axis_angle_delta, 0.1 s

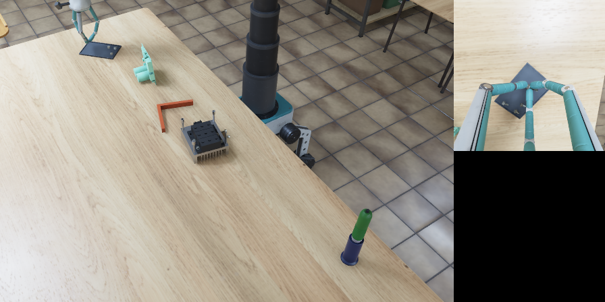R 653 -325 56, 2 -1 -100, -56 -83 0, 6, tips 0 -11 199, 7 4 198, -8 5 198. Base. Camera 1093 1381 1141, -38 -58 -72, -84 54 1

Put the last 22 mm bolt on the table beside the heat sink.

position: -3.3 -0.4 2.0; rotation: -0.04 -0.07 1.00 16.6; gripper: 0.0; thumb: 0.0 0.2 0.0; index: -0.3 -0.2 -0.1; middle: 0.3 -0.1 -0.1
base: 0.0 0.0 0.0
